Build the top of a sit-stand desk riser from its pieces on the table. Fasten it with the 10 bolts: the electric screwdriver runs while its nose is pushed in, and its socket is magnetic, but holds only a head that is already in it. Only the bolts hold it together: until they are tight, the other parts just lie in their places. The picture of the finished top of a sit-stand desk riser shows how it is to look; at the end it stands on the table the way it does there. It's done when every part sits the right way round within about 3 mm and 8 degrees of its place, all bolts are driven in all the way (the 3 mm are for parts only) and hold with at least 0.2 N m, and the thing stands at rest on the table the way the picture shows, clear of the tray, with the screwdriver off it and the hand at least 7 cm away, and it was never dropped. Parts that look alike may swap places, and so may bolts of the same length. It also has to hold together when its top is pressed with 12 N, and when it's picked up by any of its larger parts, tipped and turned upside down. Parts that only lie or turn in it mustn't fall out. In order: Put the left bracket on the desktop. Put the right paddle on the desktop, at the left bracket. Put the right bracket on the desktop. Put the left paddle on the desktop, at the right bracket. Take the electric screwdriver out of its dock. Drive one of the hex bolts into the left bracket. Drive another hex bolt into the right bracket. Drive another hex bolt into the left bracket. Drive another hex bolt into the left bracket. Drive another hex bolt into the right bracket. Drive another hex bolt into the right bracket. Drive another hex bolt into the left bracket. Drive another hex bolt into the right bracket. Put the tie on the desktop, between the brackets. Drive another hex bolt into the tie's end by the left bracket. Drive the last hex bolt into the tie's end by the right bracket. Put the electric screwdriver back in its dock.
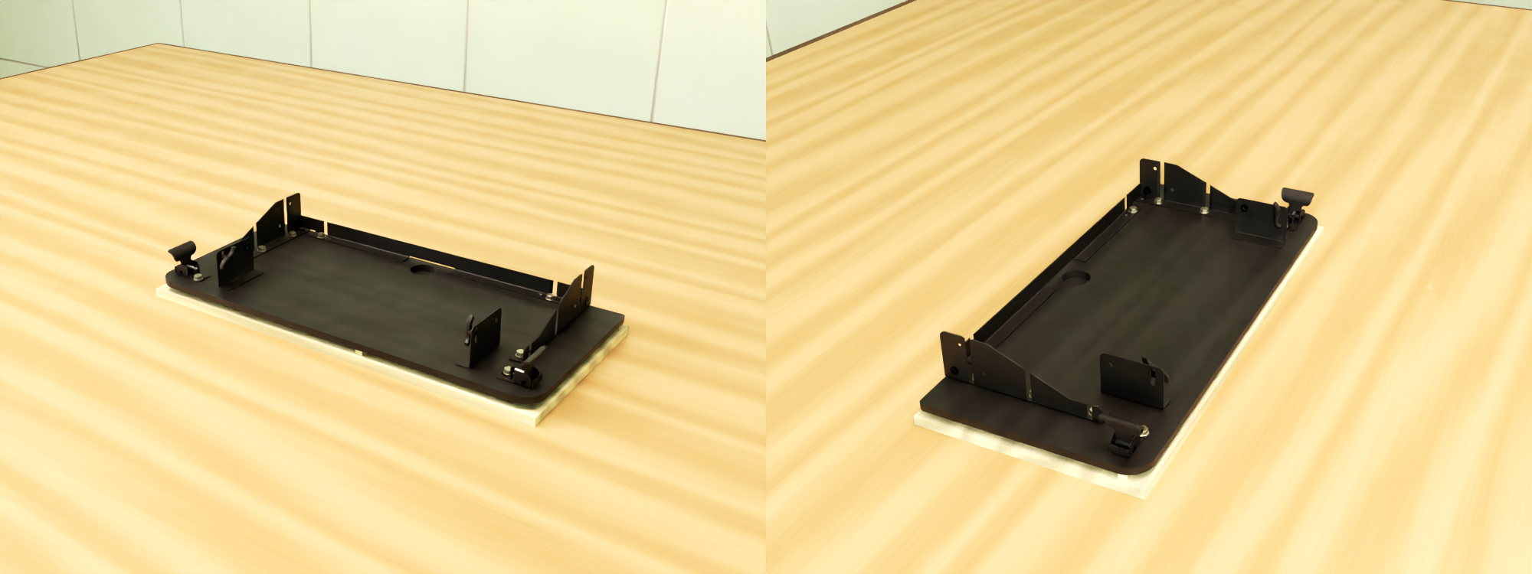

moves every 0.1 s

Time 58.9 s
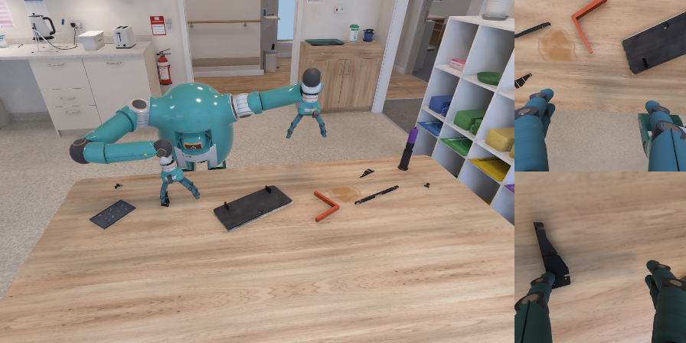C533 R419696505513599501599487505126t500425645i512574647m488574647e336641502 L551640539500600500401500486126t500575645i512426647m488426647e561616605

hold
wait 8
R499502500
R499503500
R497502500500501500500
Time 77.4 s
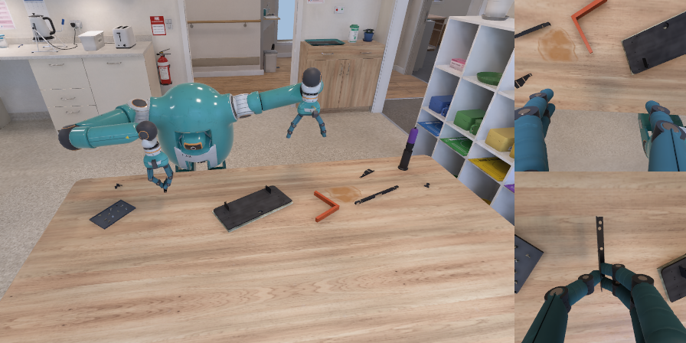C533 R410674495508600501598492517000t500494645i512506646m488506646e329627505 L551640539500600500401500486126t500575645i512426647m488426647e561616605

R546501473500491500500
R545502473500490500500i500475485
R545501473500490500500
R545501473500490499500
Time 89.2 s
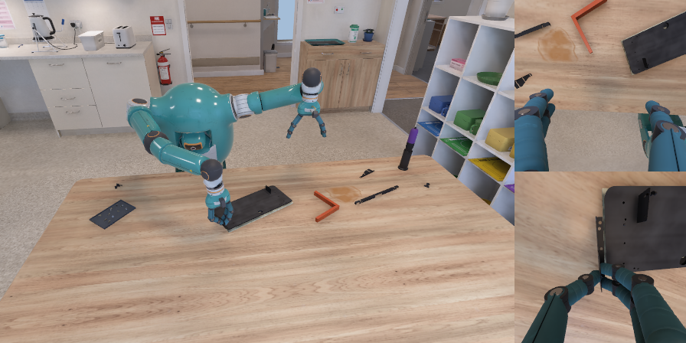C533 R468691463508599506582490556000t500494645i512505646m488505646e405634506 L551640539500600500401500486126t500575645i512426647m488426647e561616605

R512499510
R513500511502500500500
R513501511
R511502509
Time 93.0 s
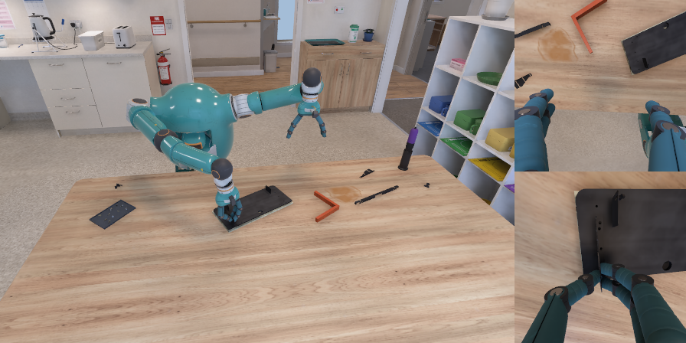C533 R476693469508599509582488556000t500494645i512505646m488505646e413635511 L551640539500600500401500486126t500575645i512426647m488426647e561616605

R500502500
R500502500
hold
R500501500
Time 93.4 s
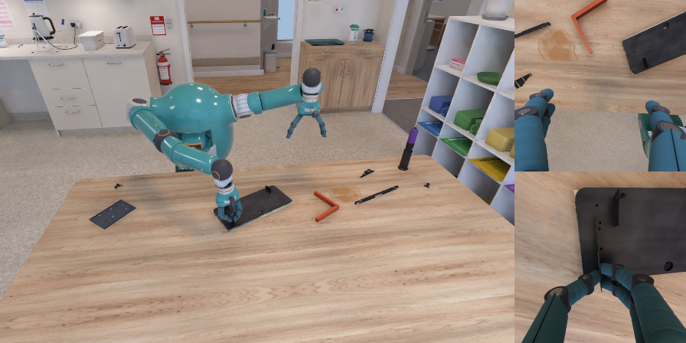C533 R476694469508599509582488556000t500494645i512505646m488505646e413635512 L551640539500600500401500486126t500575645i512426647m488426647e561616605

R500502500
hold
hold
hold
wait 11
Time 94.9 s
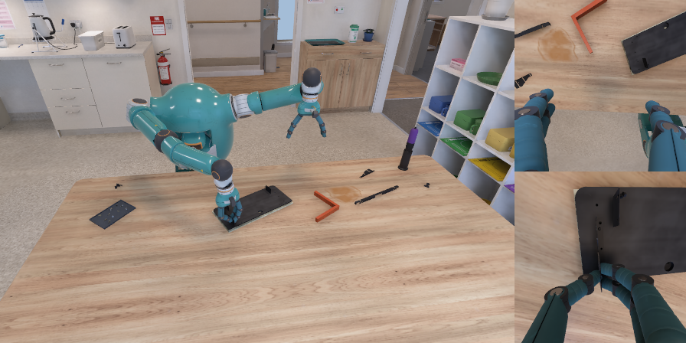C533 R476694469508599509582488556000t500494645i512505646m488505646e414635512 L551640539500600500401500486126t500575645i512426647m488426647e561616605

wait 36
Rt500520489i500481489m500481490
R500500501t500507497i500493497m500493497
R501500501t500499500i500501500m500501500
Rt500498500i500502500m500502500
Rt500497500i500503500m500503500
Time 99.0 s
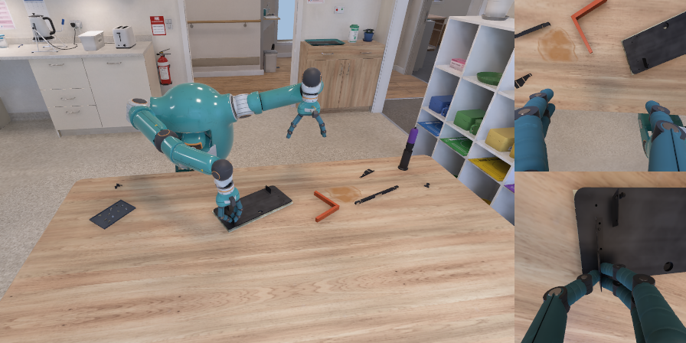C533 R476694469508599509582488556000t500492645i512507646m488507646e414635512 L551640539500600500401500486126t500575645i512426647m488426647e561616605

hold
hold
hold
Rt500498500i500502500m500502500
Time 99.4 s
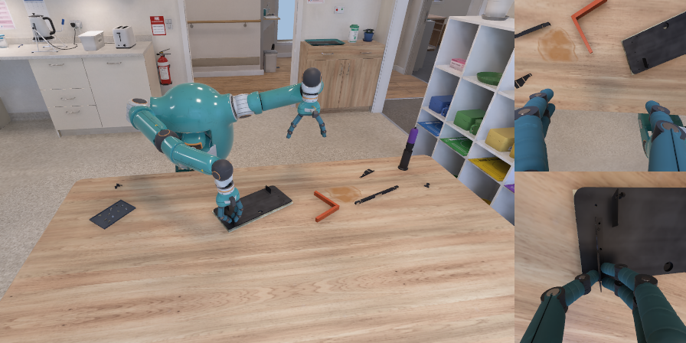C533 R476694469508599509582488556002t500490645i512509646m488509646e414635512 L551640539500600500401500486126t500575645i512426647m488426647e561616605

hold
Rt500498500i500502500m500502500
Rt500498500i500502500m500502500
Rt500497500i500503500m500504500
Rt500497500i500503500
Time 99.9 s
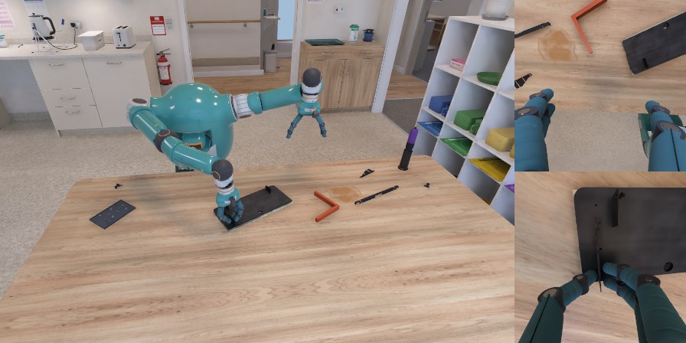C533 R476694469508599509582488556009t500486645i512512646m488513646e414635512 L551640539500600500401500486126t500575645i512426647m488426647e561616605

hold
hold
R500499500
R500494500
R500488500
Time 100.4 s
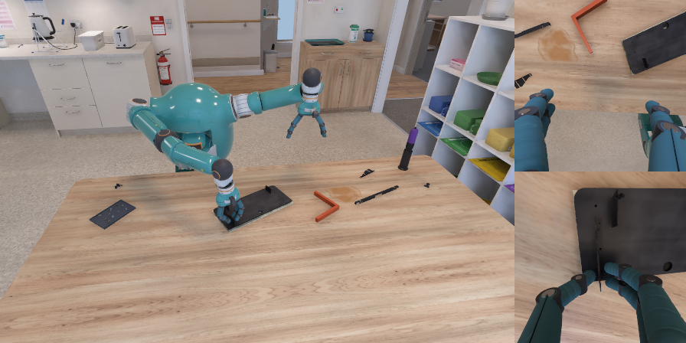C533 R476693469508599509582488556012t500485645i512514646m488514646e414635512 L551640539500600500401500486126t500575645i512426647m488426647e561616605

R500481500
R500476499
R499478499
R499483500
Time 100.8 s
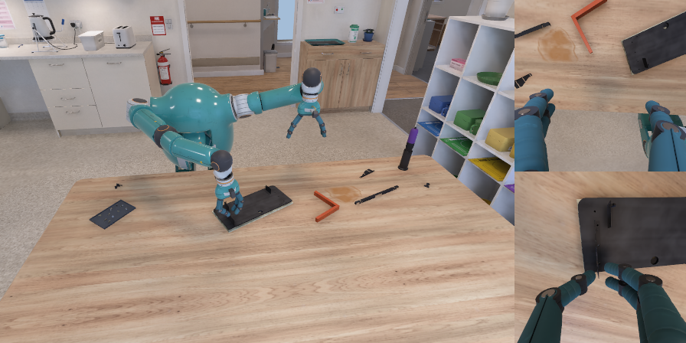C533 R476684469508599509582488556012t500485645i512514646m488514646e414630512 L551640539500600500401500486126t500575645i512426647m488426647e561616605

R499488500
R500492500
hold
R500499500
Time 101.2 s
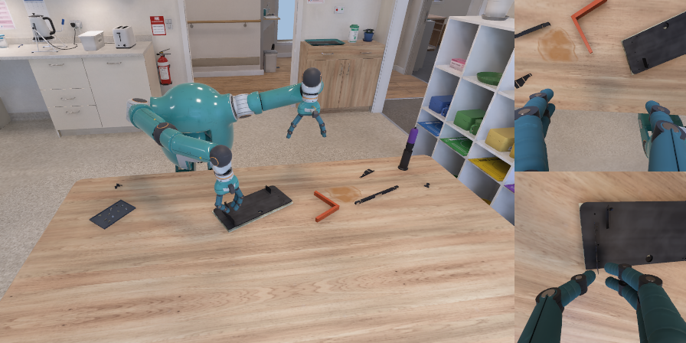C533 R476680469508599509582488556012t500485645i512514646m488514646e414628512 L551640539500600500401500486126t500575645i512426647m488426647e561616605

hold
hold
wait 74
B500499493
B500498481
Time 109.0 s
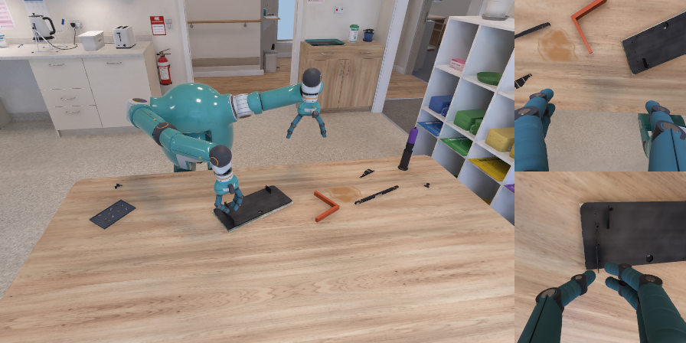C533 R475680469508599509582488555012t500485645i512514646m488514646e413628512 L551640538500600500401500487126t500575645i512426647m488426647e561616604

B500496466
B501494453
B501493442
B501492434
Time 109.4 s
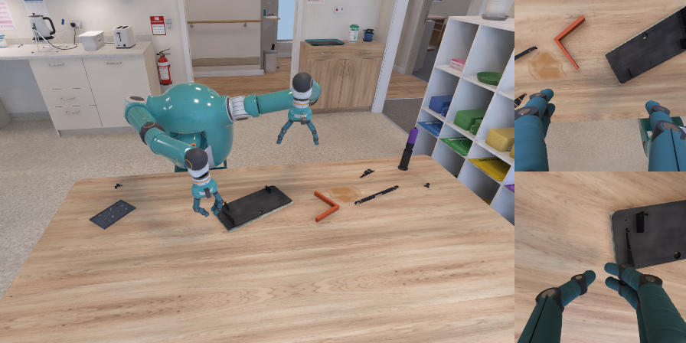C533 R453680462509599508589488544012t500485645i512514646m488514646e398628513 L538640521500600500400500500126t500575645i512426647m488426647e557616585

B500492429
B500491427
B501491428
B501492432
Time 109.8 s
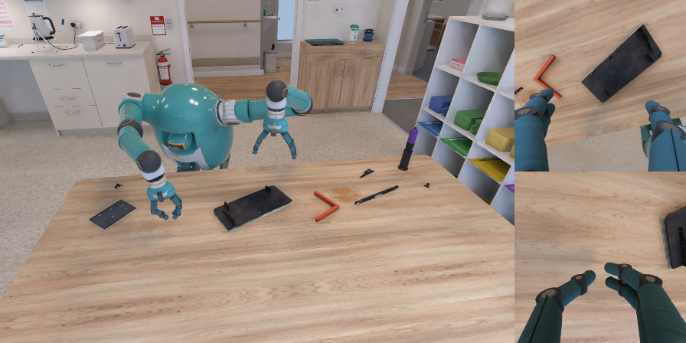C533 R417680458511599506596488524012t500485645i512514646m488514646e374628520 L513640497500600500402500522126t500575645i512426647m488426647e545616555

B500493440
B500494451
B500496463
B500498477
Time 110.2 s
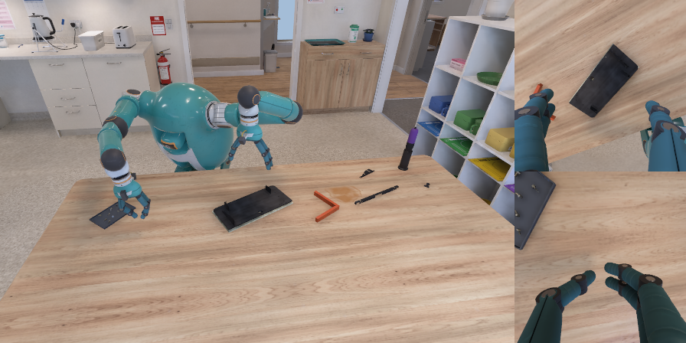C533 R392680460512599504599488509012t500485645i512514646m488514646e359628527 L492640484500600500407500536126t500575645i512426647m488426647e533616536

hold
hold
hold
hold
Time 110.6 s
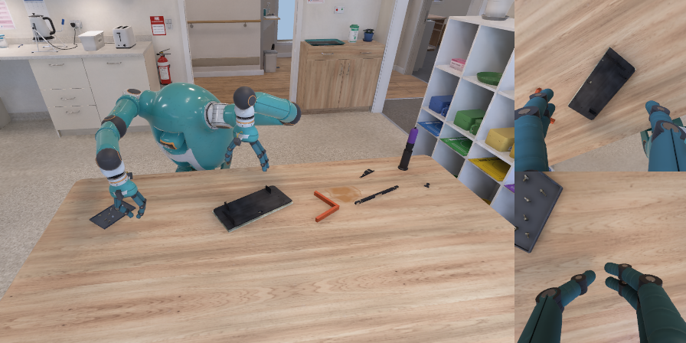C533 R390680460512599504599488507012t500485645i512514646m488514646e358628528 L490640483500600500407500538126t500575645i512426647m488426647e532616535

hold
hold
hold
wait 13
R499499502
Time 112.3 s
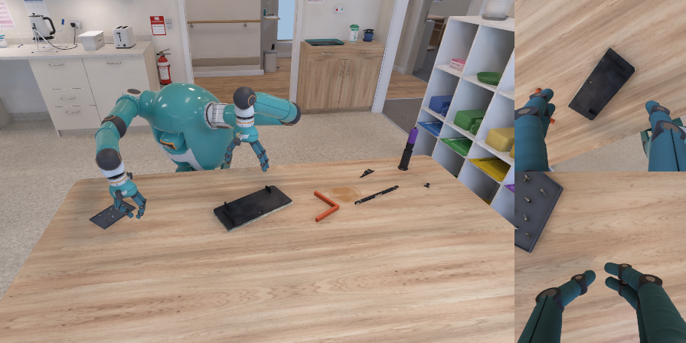C533 R390680460512599504599488507012t500485645i512514646m488514646e358628528 L490640483500600500407500538126t500575645i512426647m488426647e532616535

R495498508500501500500
R489497516500503500500t500499500i500501500
R483498524501505501500
R481499529501506501500
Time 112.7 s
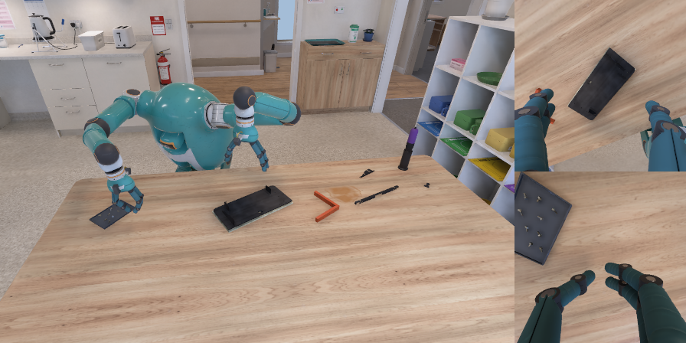C533 R384679468510599503599490502013t500484645i512515646m488514646e341631528 L490640483500600500407500538126t500575645i512426647m488426647e532616535

R479500533501507501500m500501500
R476501538501508502500
R475502541501510502500t500499500i500501500e452505516
R475502540501511502500
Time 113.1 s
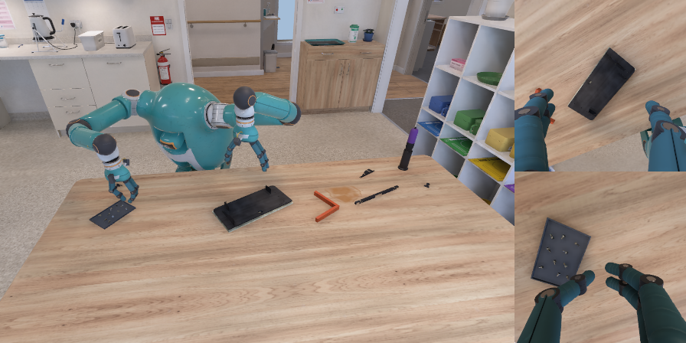C533 R374680484508600502599492488015t500483645i512515646m488515646e319634534 L490640483500600500407500538126t500575645i512426647m488426647e532616535

R475502540501512502500m500501500
R475502540501512502500
R475501540501512502500t500499500i500501500
R475500540501512502500
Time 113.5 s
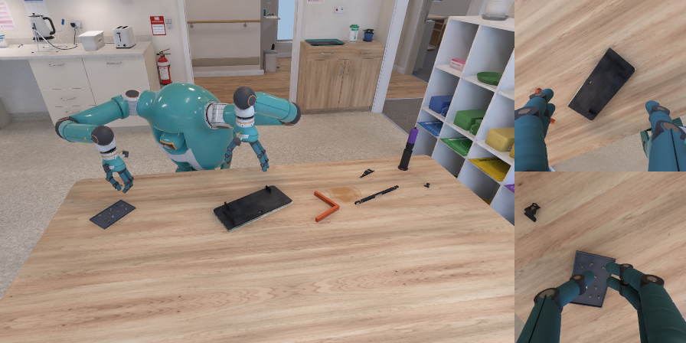C533 R363681502505600500595495471016t500483645i512516646m488516646e302636543 L490640483500600500407500538126t500575645i512426647m488426647e532616535

R475500540501512502500m500501500
R475501540501512502500
R475502541501512502500e471496529
R475502540501511502500
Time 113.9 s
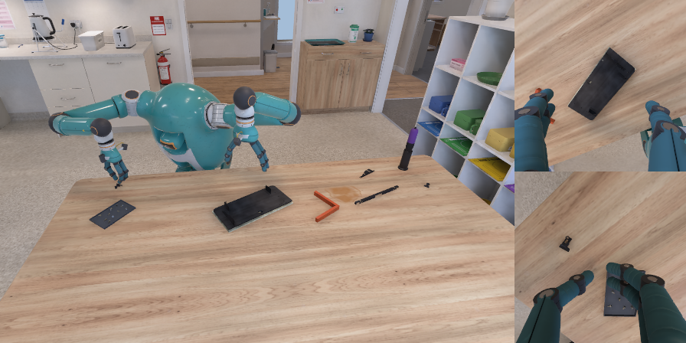C533 R352681519502600500589498454017t500482645i512516646m488517646e288636555 L490640483500600500407500538126t500575645i512426647m488426647e532616535

R475505540501510502500
R475509539500508502500
R480515531500506501500
R489520518501504500500
